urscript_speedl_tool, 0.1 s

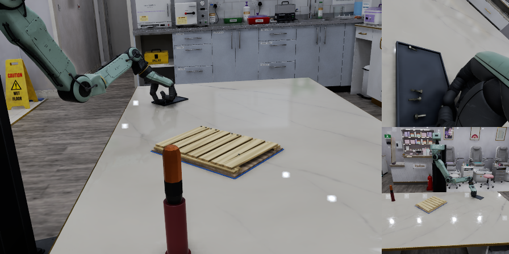R -139 443 1677, 4 100 1, 99 -4 13, 0, tips 22 45 129, 24 69 131, 8 52 89, -13 48 80. Base. Camera 445, -2 32 95, 100 5 0

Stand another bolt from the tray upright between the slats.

speedl(in_tool([0.000, 0.000, 0.000, 0.00, 0.00, 0.00]), a=5)
rq_move(255)
set_thumb([0.000, 0.000, 0.000])
set_index([0.000, 0.000, 0.000])
set_middle([0.000, 0.000, 0.000])
set_ring([0.000, 0.000, 0.000])
set_base([0.000, 0.000, 0.00])
